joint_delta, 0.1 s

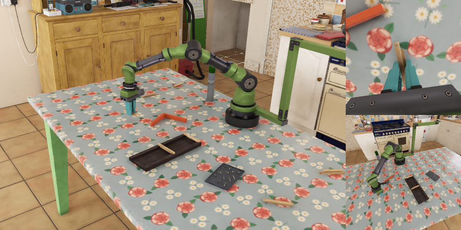R joints 22 55 -22 63 -2 78 7, 468 -302 52, 0 0 -100, 95 31 0, 14. Camera 1245 1129 814, -53 -73 -43, -82 58 2

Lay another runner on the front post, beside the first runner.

R482451529554469489397495
